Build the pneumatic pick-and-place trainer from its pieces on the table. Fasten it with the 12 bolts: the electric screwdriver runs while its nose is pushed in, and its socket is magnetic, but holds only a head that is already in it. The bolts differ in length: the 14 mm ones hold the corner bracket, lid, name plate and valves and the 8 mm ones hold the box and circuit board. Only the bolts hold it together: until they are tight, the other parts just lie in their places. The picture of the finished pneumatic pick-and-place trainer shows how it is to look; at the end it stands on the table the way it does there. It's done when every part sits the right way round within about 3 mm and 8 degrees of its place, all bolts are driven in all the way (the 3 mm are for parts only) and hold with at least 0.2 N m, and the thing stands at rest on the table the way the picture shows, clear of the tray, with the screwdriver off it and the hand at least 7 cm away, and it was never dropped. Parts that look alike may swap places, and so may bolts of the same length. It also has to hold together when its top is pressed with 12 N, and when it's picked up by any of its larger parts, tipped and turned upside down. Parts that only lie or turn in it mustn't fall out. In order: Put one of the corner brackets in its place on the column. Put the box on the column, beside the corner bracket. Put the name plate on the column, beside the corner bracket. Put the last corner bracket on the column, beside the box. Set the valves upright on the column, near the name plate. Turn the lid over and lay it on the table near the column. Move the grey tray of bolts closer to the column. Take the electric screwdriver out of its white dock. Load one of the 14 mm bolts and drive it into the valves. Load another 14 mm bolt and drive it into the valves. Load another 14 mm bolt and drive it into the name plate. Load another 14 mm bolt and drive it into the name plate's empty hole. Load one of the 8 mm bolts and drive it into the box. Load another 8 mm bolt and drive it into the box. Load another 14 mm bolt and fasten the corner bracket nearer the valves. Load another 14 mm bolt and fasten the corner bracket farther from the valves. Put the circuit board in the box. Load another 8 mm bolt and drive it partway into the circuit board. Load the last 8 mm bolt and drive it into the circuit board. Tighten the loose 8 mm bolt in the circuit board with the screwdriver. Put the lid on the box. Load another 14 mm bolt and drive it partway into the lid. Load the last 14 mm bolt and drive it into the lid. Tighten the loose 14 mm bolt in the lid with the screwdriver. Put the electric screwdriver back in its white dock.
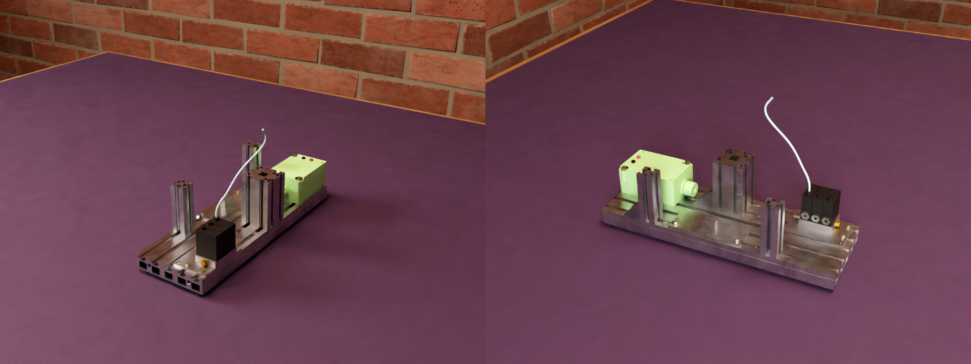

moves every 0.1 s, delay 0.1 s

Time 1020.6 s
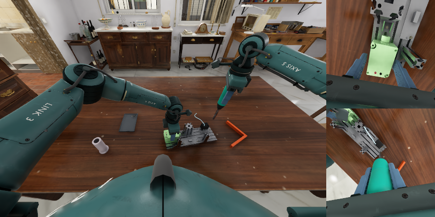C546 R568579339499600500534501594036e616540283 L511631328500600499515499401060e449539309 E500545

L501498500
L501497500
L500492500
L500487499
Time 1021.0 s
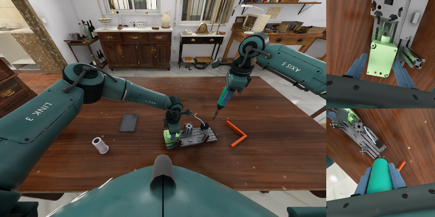C546 R568579339499600500534500594036e616540283 L511629328500600499515499401060e448538309 E500545

L500482500
L500479500
L499477501
L498477500500502500495
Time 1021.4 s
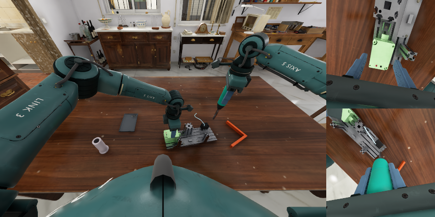C546 R568579339499600500534500594036e616540283 L511621328501600499515499401060e447533309 E500545

L493481505500506500500
L486487510500511500490
L476496517500519500500
L469504523500525500488
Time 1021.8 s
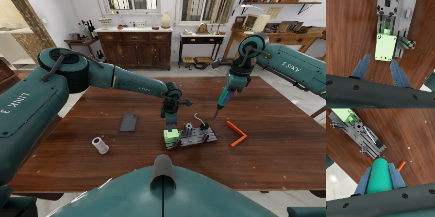C546 R568579339499600500534500594036e616540283 L506615332501600500499500400045e441530309 E500545

L464509528500530500500
L462510529500531500487
L461510529500532500500
L461510529500533500488
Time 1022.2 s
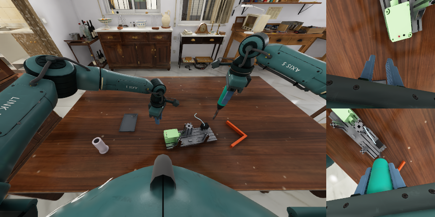C546 R568579339499600500534500594036e616540283 L490619344500600499456500410024e431535308 E500545

L462511529500533500500
L462511529500532500494
L461510528501532500500
L461510528501533500500
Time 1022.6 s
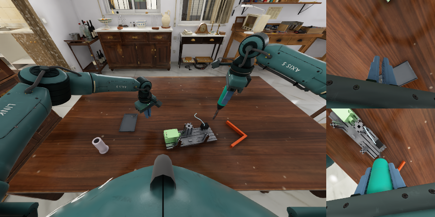C546 R568579339499600500534500594036e616540283 L474623356500600499420500440008e424540307 E500545

L461510528501533500500
L461510529500533500500
L464511527500530500500
L470514522500526501500
